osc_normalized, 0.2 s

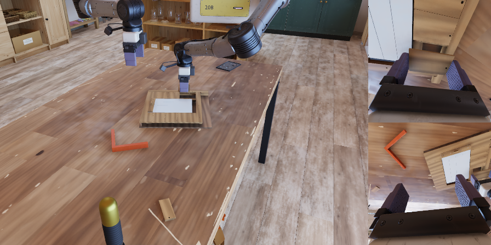R 394 -320 289, 1 0 -100, -100 0 -1, 94. L 154 -166 81, -1 -1 -100, -99 -11 1, 76. Base. Camera 1442 7 650, -85 -11 -51, -13 99 0

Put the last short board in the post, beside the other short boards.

[0.000, 0.000, 0.000, 0.000, 0.000, 0.000, -1.00, -0.004, 0.004, -0.030, 0.000, 0.000, 0.000, -0.56, 0.000, 0.000, 0.000]
